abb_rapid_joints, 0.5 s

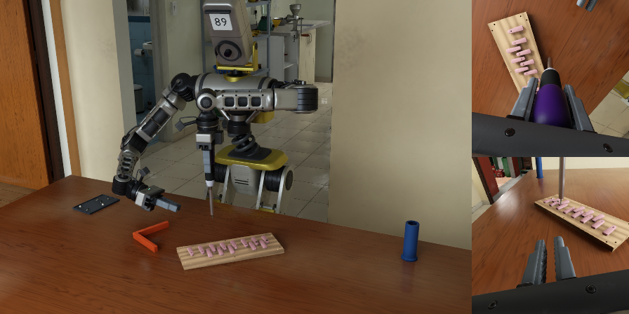R joints 36 31 -50 76 -57 64 -101, 447 -34 86, -9 96 -26, 97 14 18, 12. L joints 103 30 -95 93 -78 91 -13, 459 109 256, 0 0 -100, -97 -26 0, 34. Torso joints 402. Base. Camera 1817 891 829, -84 -43 -33, -45 89 -2
T_ROB_R: MoveAbsJ [35.6,31.5,-49.8,75.7,-57.3,64.1,-101.4], vmax, fine, tool0;
T_ROB_R: g_MoveTo 11.8;
T_ROB_L: MoveAbsJ [103.5,30.4,-95.5,93.4,-78.3,91.0,-12.5], vmax, fine, tool0;
T_ROB_L: g_MoveTo 34.3;
Set_torso [402.0];
Set_base [0.0,0.0,0.0];

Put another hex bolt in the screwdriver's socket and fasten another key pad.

T_ROB_R: MoveAbsJ [39.0,50.5,-52.7,89.1,-69.9,67.3,-110.6], vmax, fine, tool0;
T_ROB_R: g_MoveTo 8.4;
T_ROB_L: MoveAbsJ [101.8,45.5,-99.1,95.8,-82.0,88.9,-25.6], vmax, fine, tool0;
T_ROB_L: g_MoveTo 23.9;
Set_torso [403.2];
Set_base [-0.2,0.0,0.0];
